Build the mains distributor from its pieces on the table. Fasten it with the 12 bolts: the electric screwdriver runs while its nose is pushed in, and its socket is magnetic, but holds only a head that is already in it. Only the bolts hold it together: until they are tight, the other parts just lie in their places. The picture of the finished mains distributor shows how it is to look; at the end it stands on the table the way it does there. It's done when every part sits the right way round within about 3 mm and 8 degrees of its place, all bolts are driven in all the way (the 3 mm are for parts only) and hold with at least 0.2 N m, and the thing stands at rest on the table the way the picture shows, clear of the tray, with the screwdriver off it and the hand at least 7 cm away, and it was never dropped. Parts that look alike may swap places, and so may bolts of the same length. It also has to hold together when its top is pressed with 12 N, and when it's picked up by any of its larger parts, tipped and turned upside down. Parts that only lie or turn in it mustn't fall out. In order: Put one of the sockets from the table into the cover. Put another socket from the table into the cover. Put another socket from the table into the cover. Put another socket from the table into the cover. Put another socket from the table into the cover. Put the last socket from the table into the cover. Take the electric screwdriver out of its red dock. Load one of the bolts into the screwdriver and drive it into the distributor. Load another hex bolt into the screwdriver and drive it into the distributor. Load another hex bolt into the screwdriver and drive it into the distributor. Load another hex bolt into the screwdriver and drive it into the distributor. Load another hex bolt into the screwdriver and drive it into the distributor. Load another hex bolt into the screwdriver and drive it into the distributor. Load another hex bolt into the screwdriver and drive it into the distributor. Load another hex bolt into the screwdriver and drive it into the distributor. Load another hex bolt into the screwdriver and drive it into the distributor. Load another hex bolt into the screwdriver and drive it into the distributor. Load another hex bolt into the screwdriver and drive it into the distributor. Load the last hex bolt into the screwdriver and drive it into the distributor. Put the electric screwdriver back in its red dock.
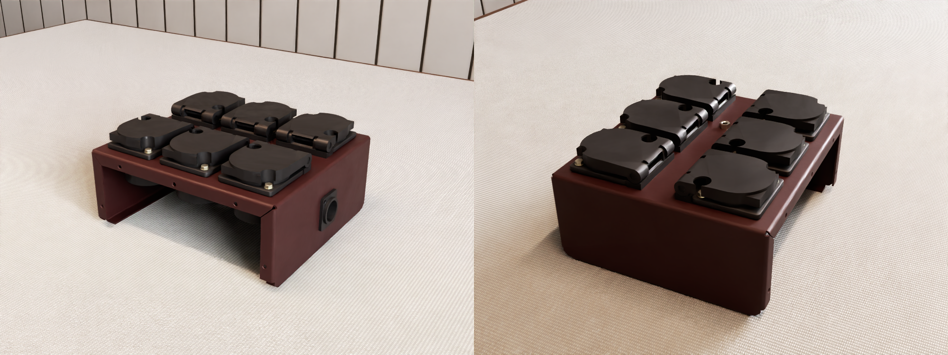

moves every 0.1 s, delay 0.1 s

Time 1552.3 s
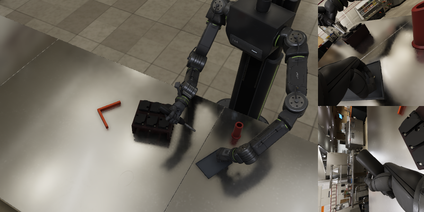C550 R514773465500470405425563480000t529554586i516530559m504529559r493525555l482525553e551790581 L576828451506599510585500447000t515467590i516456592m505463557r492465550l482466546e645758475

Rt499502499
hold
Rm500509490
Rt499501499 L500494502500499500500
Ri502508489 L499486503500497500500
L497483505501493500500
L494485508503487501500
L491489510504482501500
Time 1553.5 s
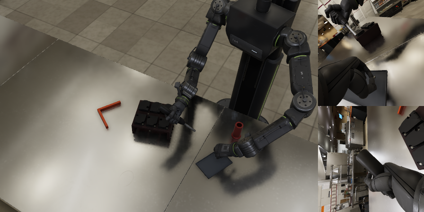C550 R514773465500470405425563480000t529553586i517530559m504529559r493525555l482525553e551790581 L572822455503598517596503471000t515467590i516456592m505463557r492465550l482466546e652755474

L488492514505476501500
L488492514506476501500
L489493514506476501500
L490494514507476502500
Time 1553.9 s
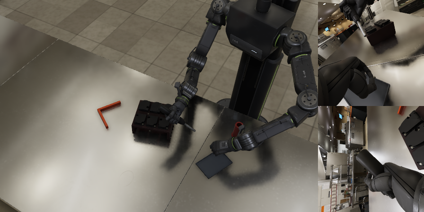C550 R514773465500470405425563480000t529553586i517530559m504529559r493525555l482525553e551790581 L567820459496597523600504499000t515467590i516456592m505463557r492465550l482466546e656751472

Rm500508489 L491494513507476503500
L491494512508477503500
L492494512509477503500
Ri500508489 L492495511510478503500e494482497
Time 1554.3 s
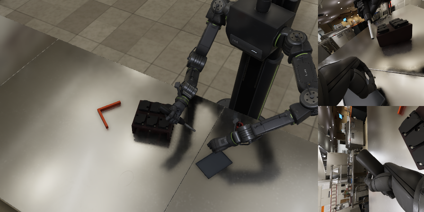C550 R514773465500470405425563480000t529553586i517530559m505529558r493525555l482525553e551790581 L564818463487595529596505526000t515467590i516456592m505463557r492465550l482466546e658748472

Rm500509490 L493496509511478504500i501503498
L493496508512478504500
L495497508512478504500
Rt499502499i501508489 L496498508513479505500
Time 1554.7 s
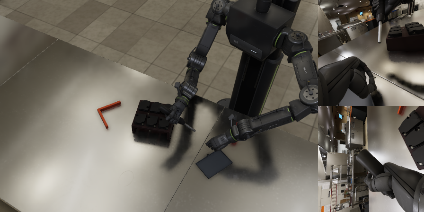C550 R514773465500470405425563480000t529553586i516530559m505529559r493525555l482525553e551791581 L561817466475590535586504550000t515467590i516456591m505463557r492465550l482466546e657742471

Rt499503499 L497498507513479506500
L498499506514480507500
L499499504514480507500
Rt500502499 L499500504514480508500
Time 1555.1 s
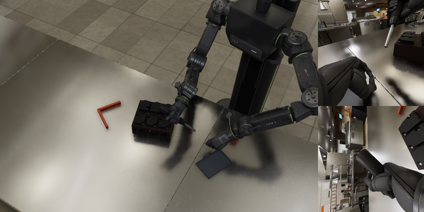C550 R514773465500470405425563480000t529553586i516530559m505529559r493525555l482525553e551791581 L559816468461583541572499570000t515467590i516456591m505463557r492465550l482466546e661749472

L500500503514480508500
L500501503514481508500
Rt499502499 L500501503514481508500
L500501504514482508500
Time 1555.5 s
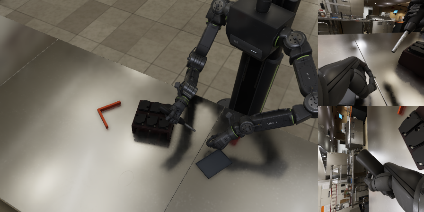C550 R514773465500470405425563480000t530553586i516530559m505529559r493525555l482525553e551791581 L558816469445572543555492583000t515467590i516456591m505463557r492465550l482466546e666758475

L499501505513483508500
Rt498503499 L499500504511485507500
Rt498503498 L499500503508489505500
L500500502505493503500
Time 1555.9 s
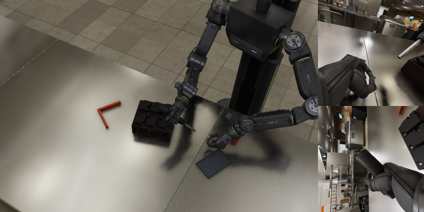C550 R514773465500470405425563480000t530553586i516530559m505529559r493525555l482525553e551791581 L557816470431560541539483591000t515467590i516456591m505463557r492465550l482466546e669766479

Rt499502499i502508489
L500499502501498501500
Rt500501499
L500499502
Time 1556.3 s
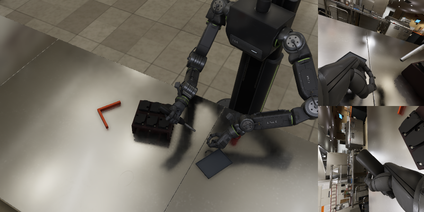C550 R514773465500470405425563480000t529553586i517530559m505529559r493525555l482525553e551790581 L557816470427556539533479592000t515467590i516456591m505463557r492465550l482466546e670769480

Rm500509491
Ri501508489
hold
hold
Rr499511487
hold
hold
Rm499509490
hold
Ri500508489
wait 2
Rr498512488
Rt499503499
Ri501508489
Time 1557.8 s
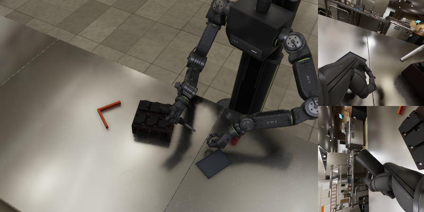C550 R514773465500470405425563480000t529553587i516530559m504529559r492525555l482525553e551791581 L557816470427556539533479592000t515467590i516456591m505463557r492465550l482466546e670769480

Rm500509490
Rt498503499
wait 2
Rt499502499
Rt500502499
hold
Lt501499500
hold
Rt499502498r499512488
Li500502499
